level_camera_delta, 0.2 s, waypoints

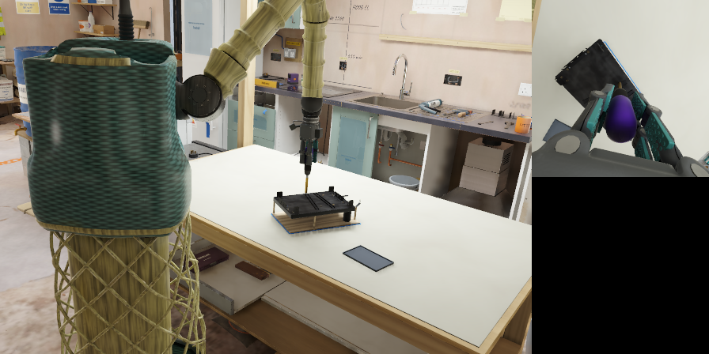R 194 560 1798, 1 100 0, 53 -1 85, 32. Base. Camera 800, 1 34 94, 100 -4 0

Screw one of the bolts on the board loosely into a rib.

R504499496500500500468
